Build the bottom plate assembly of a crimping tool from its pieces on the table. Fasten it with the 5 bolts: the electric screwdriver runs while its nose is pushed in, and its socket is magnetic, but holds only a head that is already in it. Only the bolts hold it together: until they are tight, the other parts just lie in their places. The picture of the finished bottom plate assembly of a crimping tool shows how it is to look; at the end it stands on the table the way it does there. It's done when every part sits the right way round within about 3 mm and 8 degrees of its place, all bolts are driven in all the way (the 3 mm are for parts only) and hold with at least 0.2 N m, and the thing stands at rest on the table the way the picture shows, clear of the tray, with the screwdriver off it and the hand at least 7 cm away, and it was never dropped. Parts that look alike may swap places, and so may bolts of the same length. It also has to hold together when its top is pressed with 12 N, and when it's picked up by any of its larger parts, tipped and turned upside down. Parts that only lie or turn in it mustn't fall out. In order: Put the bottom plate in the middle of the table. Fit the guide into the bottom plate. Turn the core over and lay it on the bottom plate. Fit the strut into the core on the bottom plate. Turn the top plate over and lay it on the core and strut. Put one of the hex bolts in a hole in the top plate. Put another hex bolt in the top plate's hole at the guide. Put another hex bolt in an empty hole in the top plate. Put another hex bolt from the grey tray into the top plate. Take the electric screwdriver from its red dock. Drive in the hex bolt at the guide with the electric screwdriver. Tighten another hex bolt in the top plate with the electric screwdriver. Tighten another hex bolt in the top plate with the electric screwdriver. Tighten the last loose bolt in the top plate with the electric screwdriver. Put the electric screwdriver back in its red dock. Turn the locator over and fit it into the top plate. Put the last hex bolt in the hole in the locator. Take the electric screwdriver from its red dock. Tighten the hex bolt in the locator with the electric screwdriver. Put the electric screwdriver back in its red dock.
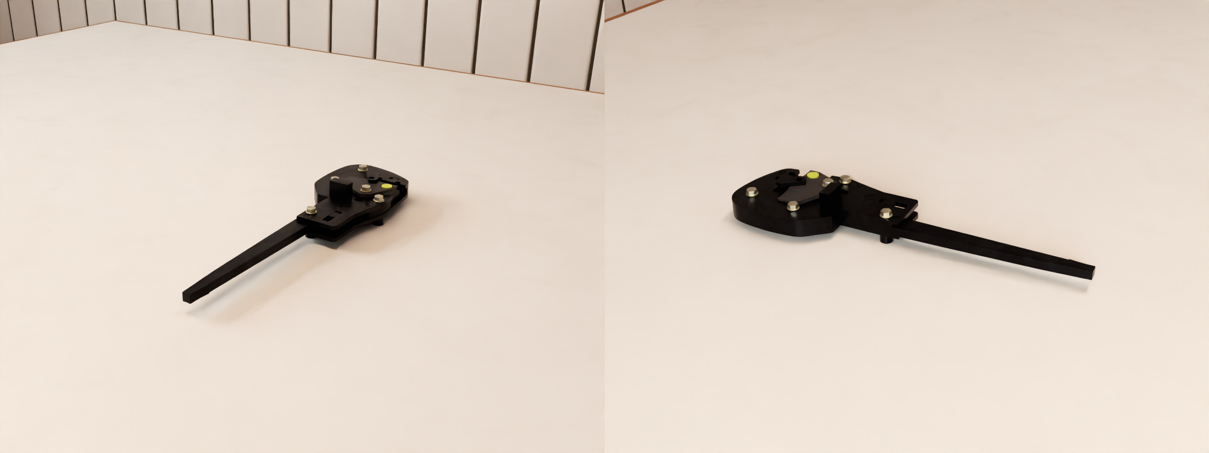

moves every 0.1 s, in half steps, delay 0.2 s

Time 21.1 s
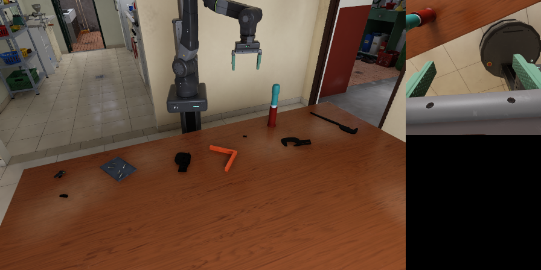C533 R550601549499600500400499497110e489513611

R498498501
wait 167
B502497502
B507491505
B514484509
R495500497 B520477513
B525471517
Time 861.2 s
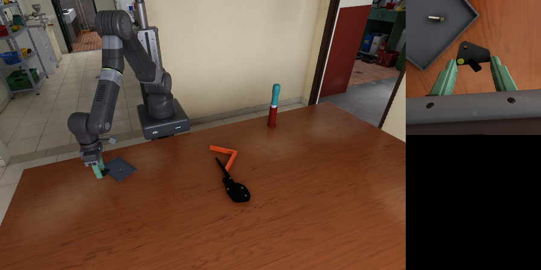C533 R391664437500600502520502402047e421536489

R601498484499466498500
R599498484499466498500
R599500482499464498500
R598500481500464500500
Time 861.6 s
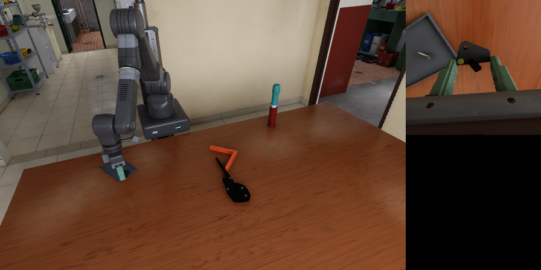C533 R416664432500600502548502412047e433535488

R599500482500466500500
R597498483499466498500
R598498485499466498500
R598500487499466498500
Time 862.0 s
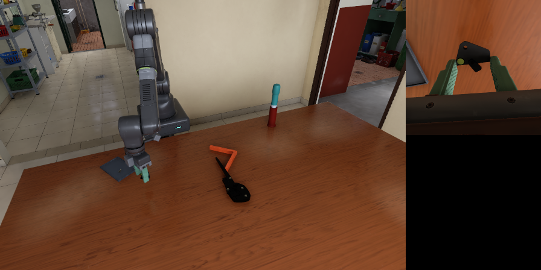C533 R438664428499600502570502428047e445536488

R600500486500466500500
R599500484500466500500
R599500482499466498500
R600500478499464498500
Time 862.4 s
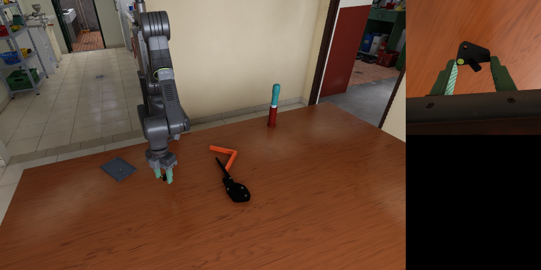C533 R460664424499600502586502449047e457538487

R598500479499464498500
R596500481500466500500
R597498483500466500500
R599496482499466498500
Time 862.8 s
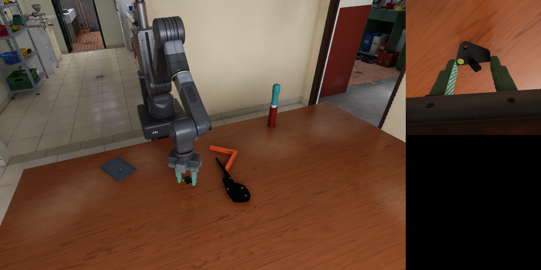C533 R482665420499600502597502475047e468543486

R597496483499466498500
R595498484499466498500
R594500486499466498500
R592502488500466500500
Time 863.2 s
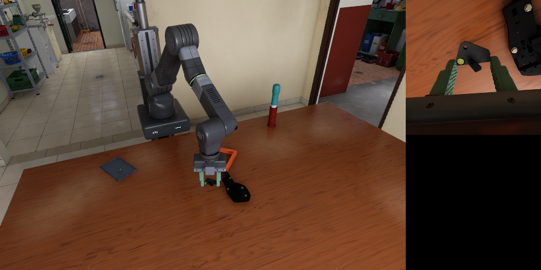C533 R504665415499600502600501501047e480549485

R583504491500468500500
R568506491499474498500
R538512494499486498500
R510518497
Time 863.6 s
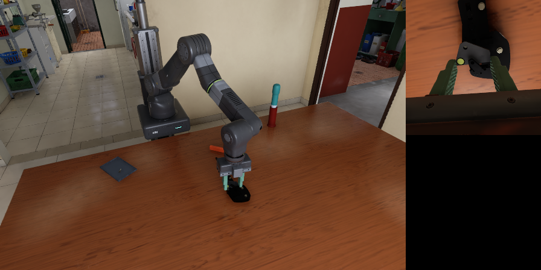C533 R523666413498600502597501526047e490558484

R500510500
hold
hold
hold
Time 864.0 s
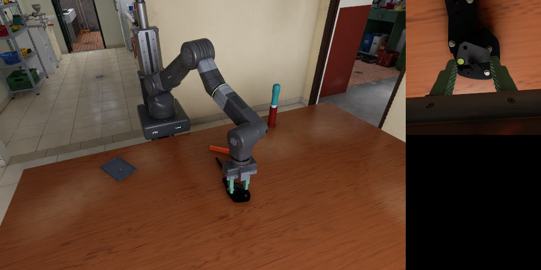C533 R527669412499600502595501530047e493562483

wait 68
R498500499
R494500493498502501500
R494502493
R495504497498502501500
R498508499
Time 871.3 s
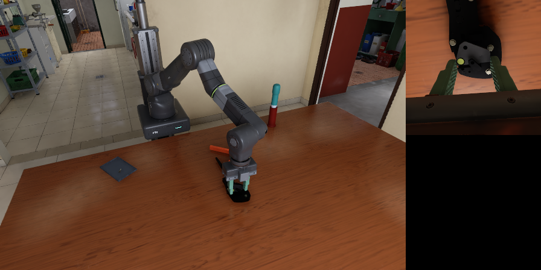C533 R526669411498600501596501529047e493563483

R498508501
R500504500
R500500500
hold
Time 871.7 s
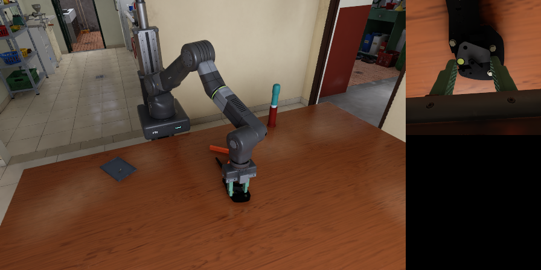C533 R526671411498600500596502528047e493564483

hold
R496498501
hold
R496500499
R498498499
R500498500
